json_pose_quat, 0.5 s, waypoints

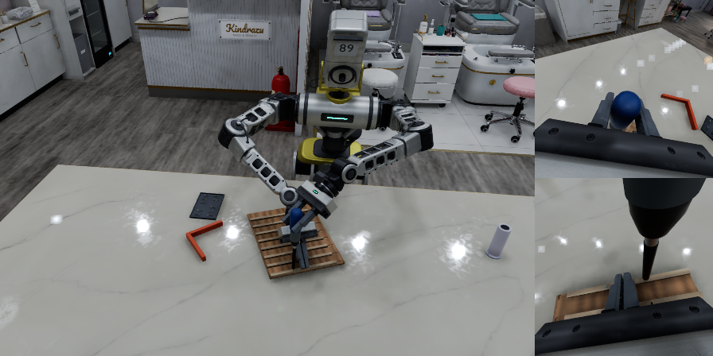R 617 -71 32, 68 29 -67, 40 -92 0, 2. L 644 -113 208, 57 -63 -53, -74 -67 0, 34. Base. Camera 1492 -57 940, -82 -12 -57, -15 99 0
{"right": {"position": [0.617, -0.071, 0.032], "rotation": [0.081, -0.896, -0.187, -0.395], "gripper": 0.002}, "left": {"position": [0.644, -0.113, 0.208], "rotation": [0.196, 0.800, -0.353, 0.444], "gripper": 0.034}, "base": [0.000, 0.000, 0.000]}

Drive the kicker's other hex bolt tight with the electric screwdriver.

{"right": {"position": [0.617, -0.072, 0.027], "rotation": [0.080, -0.898, -0.188, -0.390], "gripper": 0.006}, "left": {"position": [0.644, -0.110, 0.207], "gripper": 0.000}}
